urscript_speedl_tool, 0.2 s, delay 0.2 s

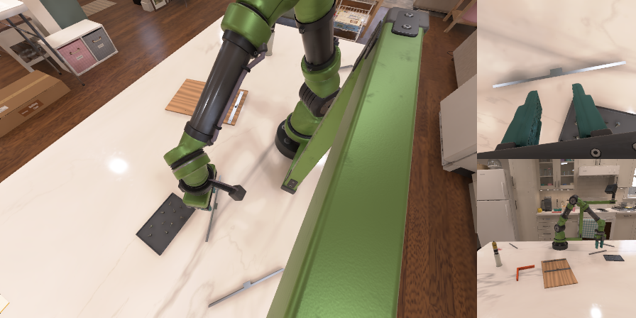R -84 460 140, 0 100 0, -14 0 -99, 40. Camera 530, 0 87 50, 100 0 0

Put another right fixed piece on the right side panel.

speedl(in_tool([0.079, -0.001, 0.077, 0.00, 0.04, -0.04]), a=5)
rq_move(147)
